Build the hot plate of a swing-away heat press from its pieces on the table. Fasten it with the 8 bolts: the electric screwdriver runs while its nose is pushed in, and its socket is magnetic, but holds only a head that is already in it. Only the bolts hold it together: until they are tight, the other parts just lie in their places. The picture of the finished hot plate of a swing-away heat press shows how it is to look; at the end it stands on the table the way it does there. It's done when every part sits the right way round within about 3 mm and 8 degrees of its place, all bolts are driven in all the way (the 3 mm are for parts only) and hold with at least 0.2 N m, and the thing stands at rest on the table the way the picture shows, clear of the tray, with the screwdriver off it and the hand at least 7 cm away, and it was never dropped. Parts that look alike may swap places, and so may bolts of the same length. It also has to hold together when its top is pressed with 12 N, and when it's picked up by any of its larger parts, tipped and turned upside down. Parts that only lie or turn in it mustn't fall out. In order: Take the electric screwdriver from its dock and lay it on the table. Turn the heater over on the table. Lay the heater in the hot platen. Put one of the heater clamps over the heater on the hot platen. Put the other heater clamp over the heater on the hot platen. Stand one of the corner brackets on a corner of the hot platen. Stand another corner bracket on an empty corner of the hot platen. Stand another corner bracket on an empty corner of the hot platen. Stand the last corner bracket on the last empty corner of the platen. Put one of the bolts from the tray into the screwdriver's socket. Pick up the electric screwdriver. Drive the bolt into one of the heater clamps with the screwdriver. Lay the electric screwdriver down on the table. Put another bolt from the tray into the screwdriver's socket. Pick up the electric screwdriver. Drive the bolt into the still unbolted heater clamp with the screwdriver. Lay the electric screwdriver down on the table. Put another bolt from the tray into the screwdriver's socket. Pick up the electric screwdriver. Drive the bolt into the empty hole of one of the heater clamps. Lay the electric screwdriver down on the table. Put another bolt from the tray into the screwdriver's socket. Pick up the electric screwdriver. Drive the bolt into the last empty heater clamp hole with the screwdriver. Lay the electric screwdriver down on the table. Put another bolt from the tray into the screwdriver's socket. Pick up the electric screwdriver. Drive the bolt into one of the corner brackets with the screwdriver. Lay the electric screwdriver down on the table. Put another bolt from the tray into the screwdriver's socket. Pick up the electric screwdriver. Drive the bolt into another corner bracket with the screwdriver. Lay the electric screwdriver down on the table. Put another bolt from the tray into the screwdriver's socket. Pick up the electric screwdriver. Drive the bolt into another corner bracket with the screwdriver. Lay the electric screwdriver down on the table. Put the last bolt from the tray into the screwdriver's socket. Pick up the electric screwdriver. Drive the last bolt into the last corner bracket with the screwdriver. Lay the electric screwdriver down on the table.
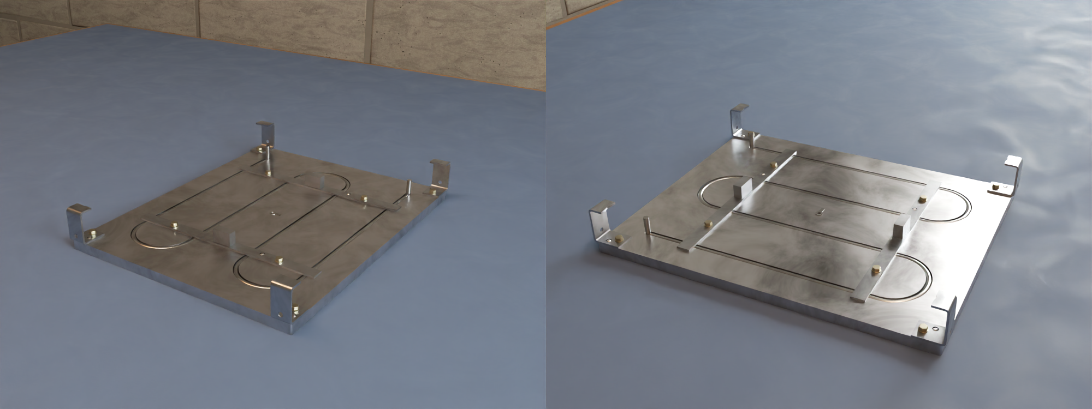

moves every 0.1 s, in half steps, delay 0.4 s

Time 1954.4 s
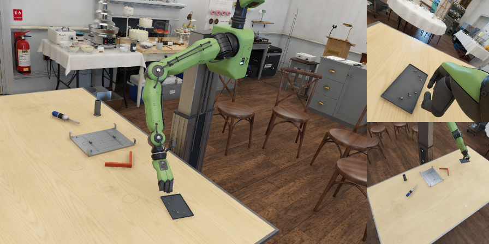C524 R513708536505600504541502409003t518534607i518560608m507544574r490540566e486601595

hold
hold
hold
hold
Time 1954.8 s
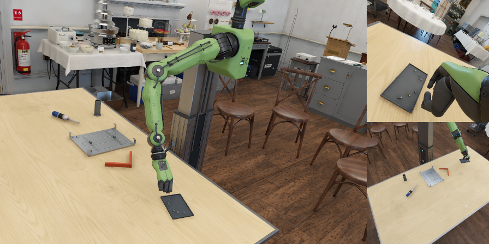C524 R512708536505600504541502409003t518534607i518560608m507544574r490540566e486601595

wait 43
R502508502498502500500
R502520502496504501500
R505534505491506503500
R509542508491508503500
R512542510494508501500
R515538509496506501500
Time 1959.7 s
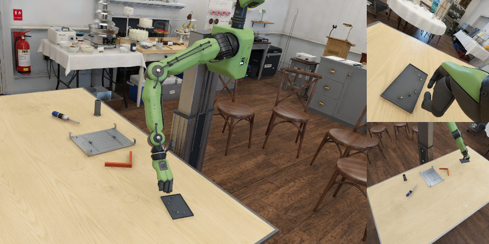C524 R512709536505600504540502408003t518534607i518560608m507544574r490540566e486602595

R515532509496504501500
R513524508
R509518508
R507512505500502502500
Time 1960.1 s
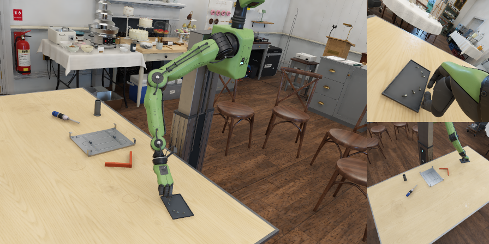C524 R514717537504600499535497406003t518534607i518560608m507544574r490540566e489612602

R506506503
R504502501500500500500
hold
hold
